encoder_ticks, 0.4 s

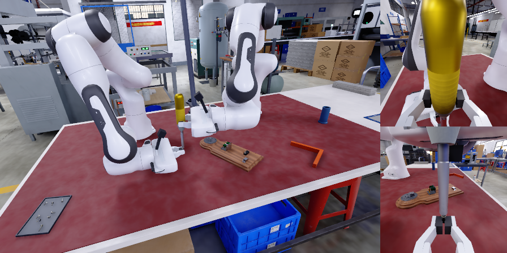R joints -38 39 29 137 73 75 12, 460 -201 94, 0 100 0, 100 0 0, 3. L joints 42 32 -3 113 111 77 33, 460 -186 223, -26 -97 0, -97 26 0, 34. Camera 1099 -320 519, -87 22 -44, 28 96 -6
1621,2494,2376,3609,2877,2900,2181,3,2524,2409,2016,3331,3314,2928,2428,34

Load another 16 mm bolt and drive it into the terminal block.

1621,2494,2376,3609,2877,2900,2181,5,2523,2419,2018,3325,3316,2929,2424,0
